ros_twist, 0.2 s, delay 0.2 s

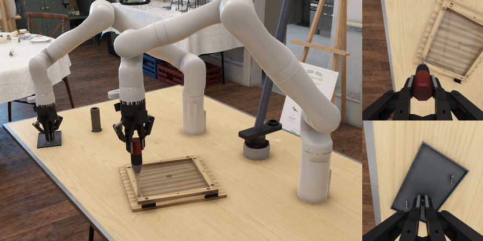R 597 -595 28, 0 0 -100, -99 -14 0, 6. L 535 33 207, 0 2 -100, -100 -4 0, 32. Camera 1166 1222 821, -52 -77 -37, -83 56 -2

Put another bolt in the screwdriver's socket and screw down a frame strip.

right_twist: {linear: {x: 0.000, y: 0.000, z: 0.000}, angular: {x: 0.00, y: 0.00, z: 0.00}}
right_gripper: {position: 0.005}
left_twist: {linear: {x: 0.000, y: 0.000, z: 0.000}, angular: {x: 0.00, y: 0.00, z: 0.00}}
left_gripper: {position: 0.022}
